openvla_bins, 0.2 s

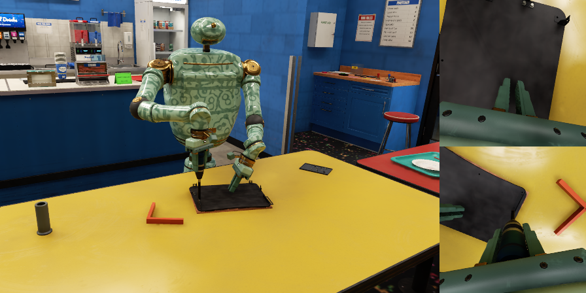R -78 80 1399, -2 96 29, -62 22 -75, 36. L 52 178 1538, -45 88 18, -21 -30 93, 12. Base. Camera 661, 3 -95 -30

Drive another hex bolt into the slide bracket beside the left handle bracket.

128 127 128 128 128 128 1 128 128 128 128 128 128 27 128 128 128
